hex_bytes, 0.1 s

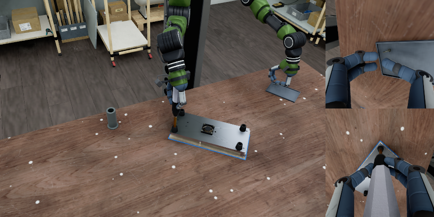R 65 730 822, 0 100 -1, -43 1 90, 19, tips 0 -17 145, 12 17 145, -12 19 145. L 587 896 1185, -32 92 21, 57 37 -73, 7, tips 0 12 129, 12 -12 130, -12 -11 131. Base. Camera 1683, 1 68 73, 100 -2 0

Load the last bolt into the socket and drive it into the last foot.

800800800800800800F8580080080080080080080080080080681282D80380680DFFF8007DE7EC8008207F880081E7F2800800800
